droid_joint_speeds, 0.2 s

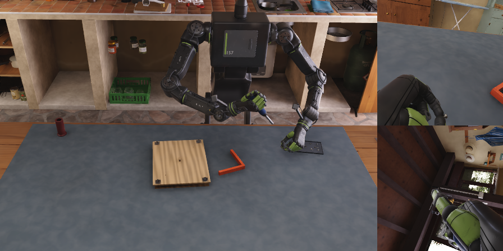R joints 52 25 -76 85 42 45 130, 478 60 396, -36 67 65, 92 38 12, 0, tips 65 95 80, 22 46 73, 5 45 74, -12 42 73, -29 45 71. L joints 1 42 -21 98 70 -31 23, 459 194 57, 7 -72 -69, -100 -8 -1, 0, tips 17 -39 106, 19 -52 108, 6 -43 70, -10 -41 62, -21 -40 56. Torso joints 469. Base. Camera 1916 -252 1201, -82 0 -57, 0 100 1

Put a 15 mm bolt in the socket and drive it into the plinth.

[0.00, 0.00, 0.00, 0.00, 0.00, 0.00, 0.00, 1.00, 0.000, 0.000, 0.000, 0.000, 0.000, 0.000, 0.000, 0.000, 0.000, 0.000, 0.000, 0.000, 0.000, 0.000, 0.000, 0.04, -0.11, 0.02, -0.29, 1.05, 0.06, -0.81, 1.00, 0.000, 0.000, 0.000, 0.000, 0.000, 0.000, 0.000, 0.000, 0.000, 0.000, 0.000, 0.000, 0.000, 0.000, 0.000, 0.000, 0.000, 0.000, 0.00]
